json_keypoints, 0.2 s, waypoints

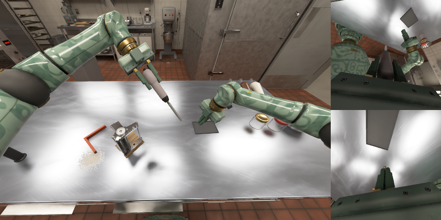R 534 -187 131, 5 32 -95, -85 -49 -21, 2. L 515 42 378, -38 -59 -72, 56 -76 33, 35. Base. Head 0 44. Camera 160 0 587, 72 0 -70, 0 -100 0
{"right": {"points": [527.5, -225.5, 244.6, 542.9, -181.7, 133.4, 524.5, -192.4, 128.8]}, "left": {"points": [560.3, 112.3, 463.9, 530.3, 21.2, 386.8, 499.6, 62.9, 368.9]}, "base": [0.0, 0.0, 0.000], "head": [-0.001, 0.772]}

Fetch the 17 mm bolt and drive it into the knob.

{"right": {"points": [518.2, -223.0, 250.3, 532.8, -174.5, 141.0, 517.6, -186.8, 135.4]}, "left": {"points": [559.7, 110.9, 462.8, 526.8, 23.0, 384.7, 501.6, 57.2, 369.8]}}
